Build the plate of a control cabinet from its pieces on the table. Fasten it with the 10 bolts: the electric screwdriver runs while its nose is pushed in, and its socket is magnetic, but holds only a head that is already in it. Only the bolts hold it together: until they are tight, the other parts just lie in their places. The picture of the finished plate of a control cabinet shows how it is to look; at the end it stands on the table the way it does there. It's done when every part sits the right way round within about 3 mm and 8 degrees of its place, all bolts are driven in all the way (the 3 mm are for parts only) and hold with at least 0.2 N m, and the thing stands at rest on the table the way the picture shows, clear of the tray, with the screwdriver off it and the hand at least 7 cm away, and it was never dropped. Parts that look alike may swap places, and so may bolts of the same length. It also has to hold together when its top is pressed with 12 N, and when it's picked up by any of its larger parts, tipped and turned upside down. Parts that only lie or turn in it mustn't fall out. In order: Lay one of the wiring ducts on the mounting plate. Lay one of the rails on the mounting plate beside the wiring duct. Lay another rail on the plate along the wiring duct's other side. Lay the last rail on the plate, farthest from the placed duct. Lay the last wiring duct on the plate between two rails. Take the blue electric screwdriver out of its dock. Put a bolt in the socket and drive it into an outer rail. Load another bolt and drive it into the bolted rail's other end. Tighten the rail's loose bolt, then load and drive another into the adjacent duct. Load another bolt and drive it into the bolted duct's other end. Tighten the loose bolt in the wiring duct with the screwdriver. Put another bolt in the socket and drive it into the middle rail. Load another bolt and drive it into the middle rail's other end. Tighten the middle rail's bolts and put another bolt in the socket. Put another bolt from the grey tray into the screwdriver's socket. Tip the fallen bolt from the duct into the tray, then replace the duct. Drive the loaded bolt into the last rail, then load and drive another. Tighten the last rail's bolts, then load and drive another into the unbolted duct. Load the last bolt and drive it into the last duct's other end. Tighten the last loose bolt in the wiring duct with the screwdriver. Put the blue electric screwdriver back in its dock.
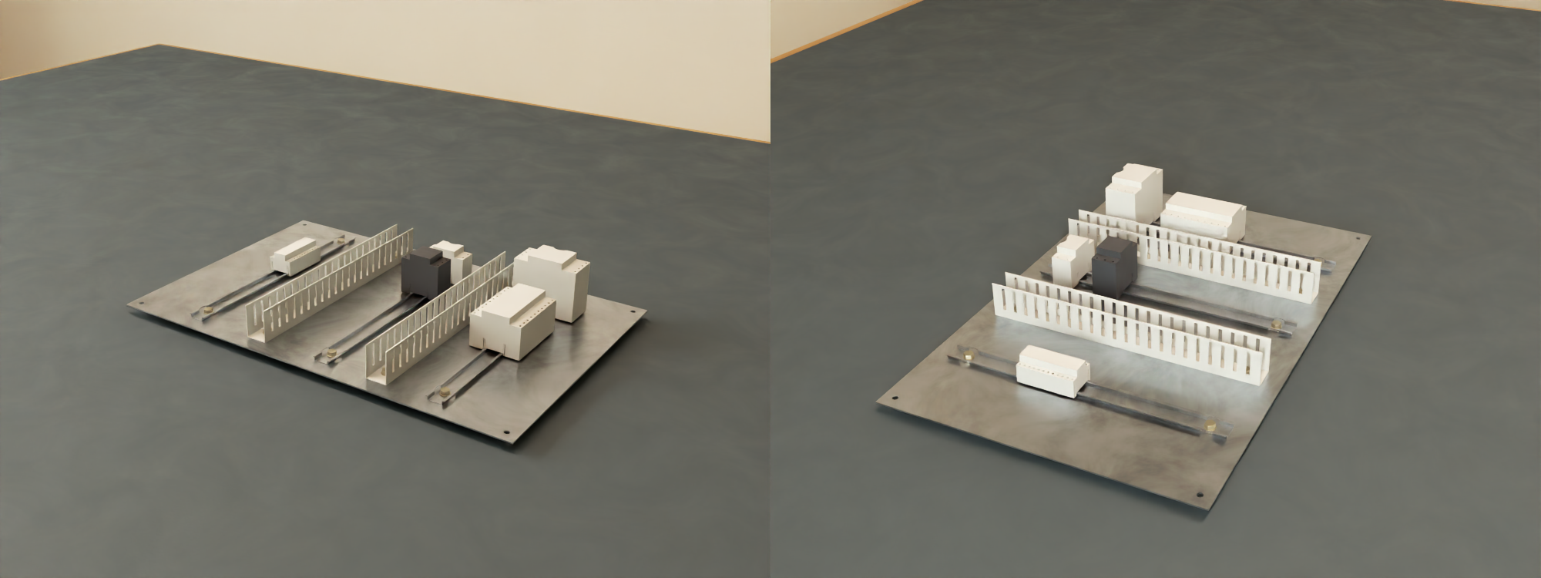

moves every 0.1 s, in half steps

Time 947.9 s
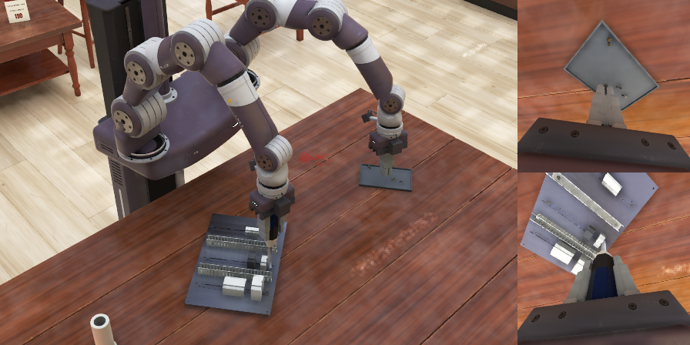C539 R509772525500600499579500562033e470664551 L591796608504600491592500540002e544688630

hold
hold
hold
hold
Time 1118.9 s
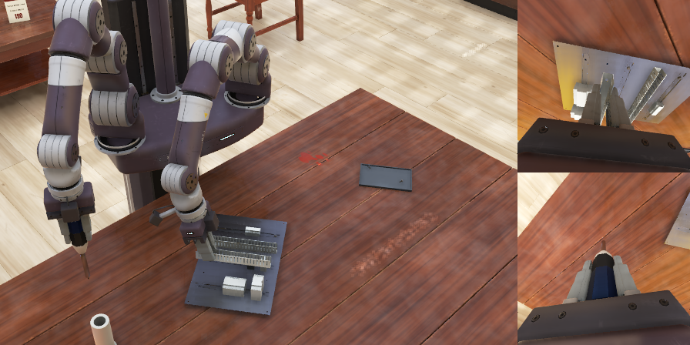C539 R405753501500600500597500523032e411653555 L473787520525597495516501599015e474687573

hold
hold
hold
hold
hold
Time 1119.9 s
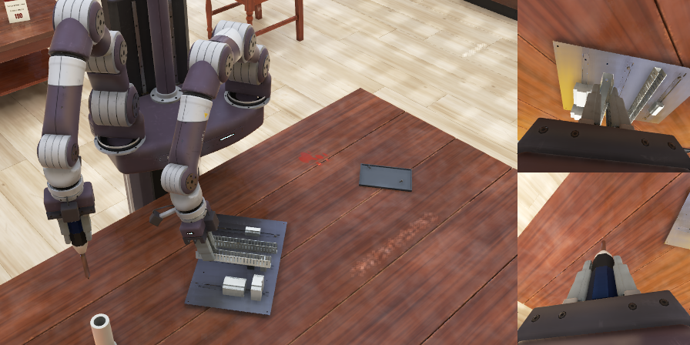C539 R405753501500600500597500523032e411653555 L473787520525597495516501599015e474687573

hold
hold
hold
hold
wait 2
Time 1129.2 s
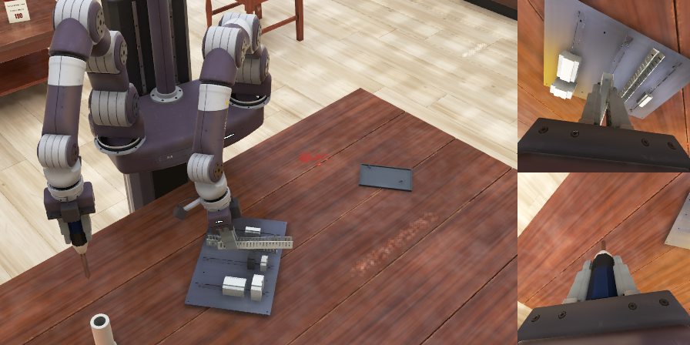C539 R405753501500600500597500523032e411653555 L486784526523597496494505600015e482680577

L575484539495462504500
L575484539495462504500
L575484539494462503500
L576486540494462503500
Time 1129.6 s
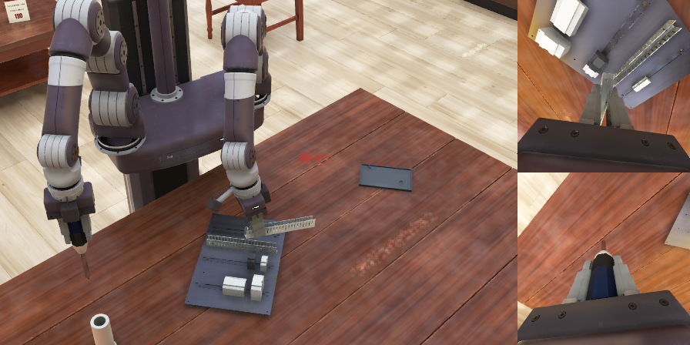C539 R405753501500600500597500523032e410653555 L504781535519598498464509593015e492674582

L578488541494460503500
L578492541494462503500
L578492541495462502500
L577492542495462502500
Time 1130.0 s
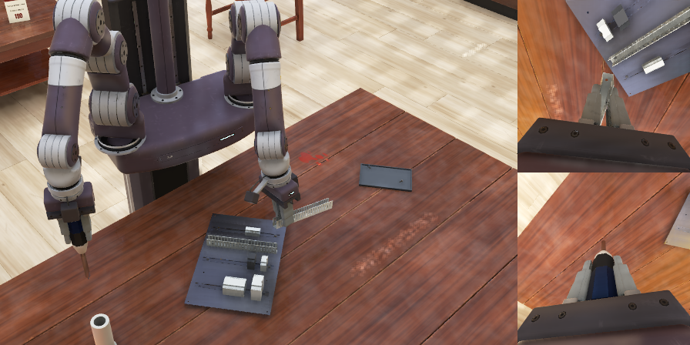C539 R405753501500600500597500523032e410653555 L520779543517599499439511578015e501670587

L577490542493462501500
L577488542493462501500
L575490541494462503500
L575492541494462503500
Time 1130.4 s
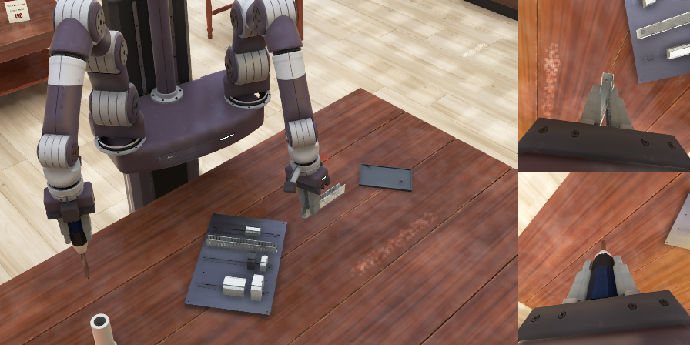C539 R405753501500600500597500523032e410653555 L536777551514599498419513558015e510668593

L576494540493462501500
L578494541493460501500
L579494539493460501500
L580494537494462499500
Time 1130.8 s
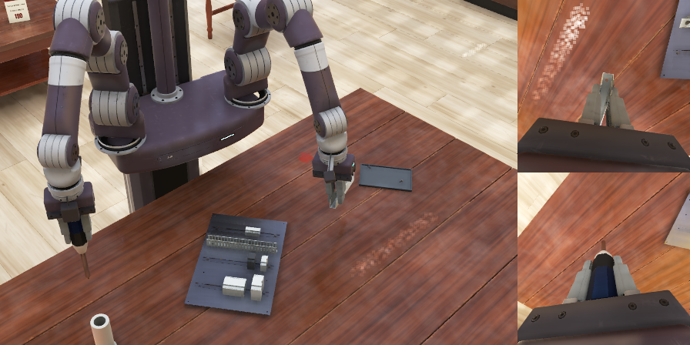C539 R405753501500600500597500523032e410653555 L553776559514599496406514531015e518667598

L580496537494462499500
L578496536493462501500
L579498539493462501500
L581500540494462499500
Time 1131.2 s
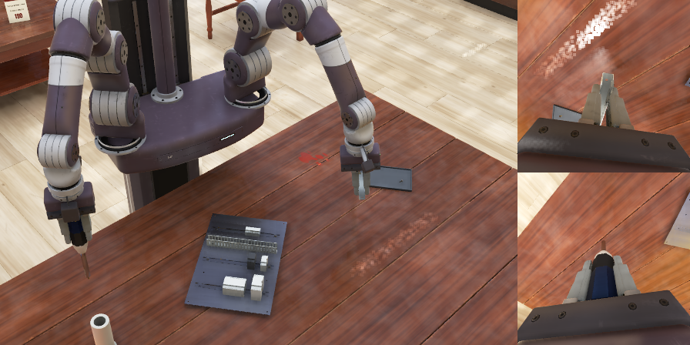C539 R405753501500600500597500523032e410653555 L569776567514599495401514504015e527668602

L579500539494462499500
L580500537494462499500
L580498537492462498500
L580500537492462498500
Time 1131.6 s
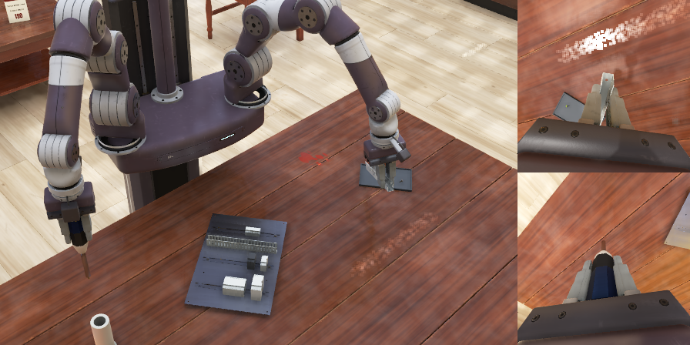C539 R405753501500600500597500523032e410653555 L586776575515599494404513475015e535671606

L580500537492462498500
L578502536494462499500
L578504536494462499500
L576506537492462498500
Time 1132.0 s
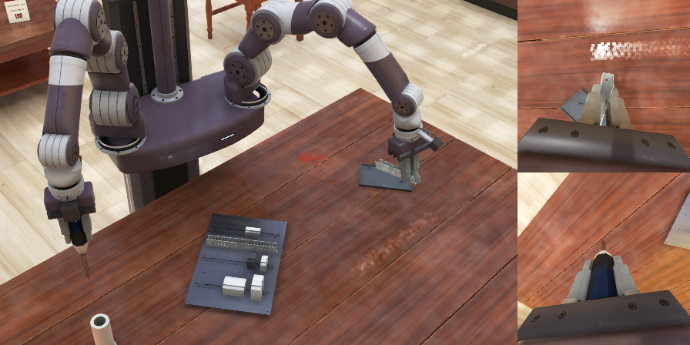C539 R405753501500600500597500523032e410653555 L602777582516598493415511449015e544676610

L576506537492462498500
L569504536491464495500
L558504532491468491500
L540502527491476484500
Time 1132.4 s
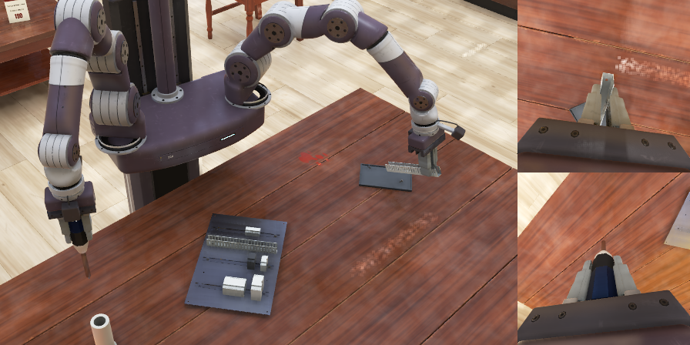C539 R405753501500600500597500523032e410653555 L616779589522597491430510429015e551681614

L514500521488486475500
L490494515487494470500
L475486512487498465500
L471480511487500465500
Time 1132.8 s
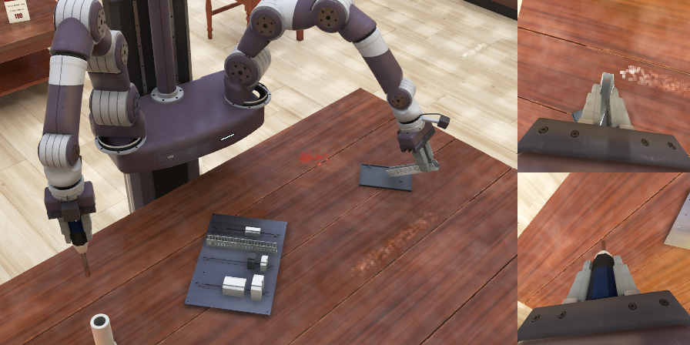C539 R405753501500600500597500523032e410653555 L615778592541590485436517425015e545676617

L468476512485500465500
L467474514485500465500
L465474515486500463500e466482511
L462476516488500464500
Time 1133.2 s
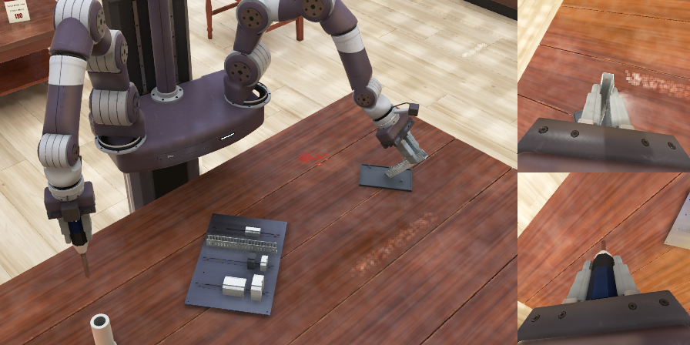C539 R405753501500600500597500523032e410653555 L606772595565572476443526422015e537671621

L462480516488500464500
L462484516485500465500
L464488517485500465500
L464492517487500465500
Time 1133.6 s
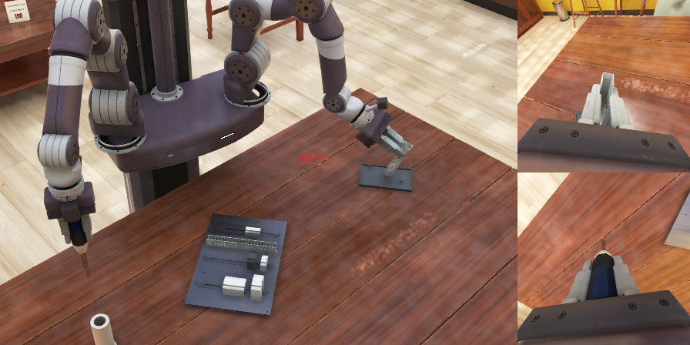C539 R405753501500600500597500523032e410652555 L598769599581550470450532419015e533673622

L468492512490500469500
L476494510492500477500
L487498507495500488500
L495500504498500495500
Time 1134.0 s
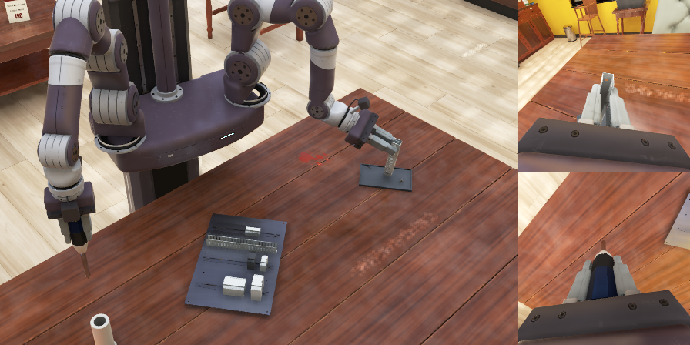C539 R405753501500600500597500523032e410652555 L594768600587538468455535418015e533678622

hold
L500500500
hold
hold
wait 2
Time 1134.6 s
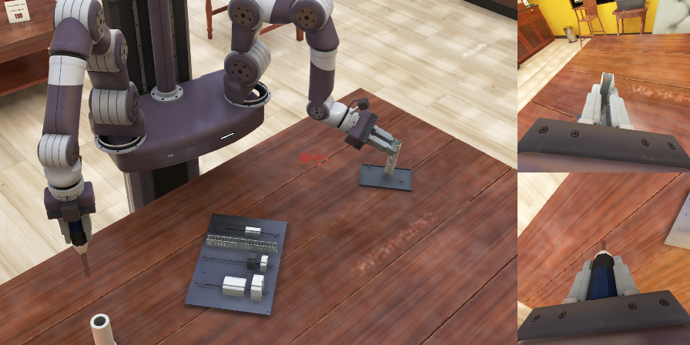C539 R405753501500600500597500523032e410652555 L594768600587537468455535418015e533678622

hold
hold
hold
hold
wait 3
